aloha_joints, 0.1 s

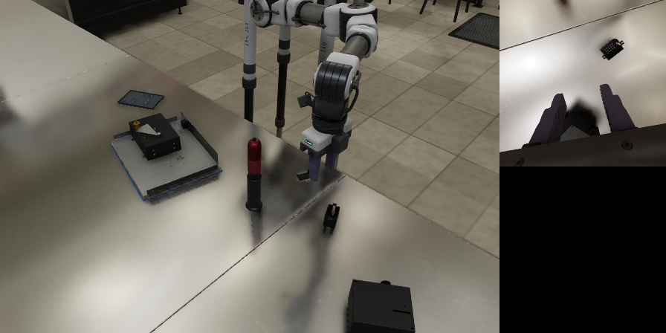R joints -75 99 91 66 81 96 113, 704 424 245, -4 -1 -100, -97 24 4, 44. Torso joints 661. Base. Camera 1392 688 856, -64 -42 -64, -55 83 0
[-1.315, 1.736, 1.581, 1.150, 1.412, 1.674, 1.976, 0.40, 0.661, 0.000, 0.000, 0.000]

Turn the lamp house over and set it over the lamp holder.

[-1.332, 1.722, 1.613, 1.175, 1.413, 1.661, 1.693, 0.40, 0.661, 0.000, 0.000, 0.000]
